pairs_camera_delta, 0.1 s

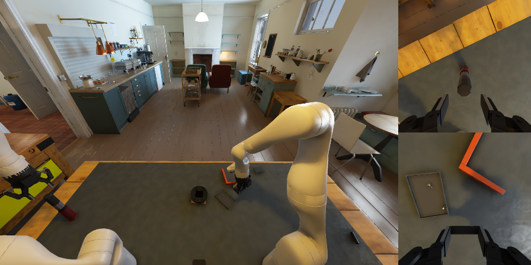R 257 340 805, 16 82 54, 81 -43 40, 48. L -729 265 610, 0 82 58, 43 -52 74, 57. Camera 843, 0 -82 -58

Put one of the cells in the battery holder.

R: position x=-31 y=+0 z=+0 rotation rx=-2.5 ry=-14.2 rz=-8.4 grip=-10 | L: position x=+0 y=+0 z=+0 rotation rx=+0.1 ry=+0.0 rz=+0.0
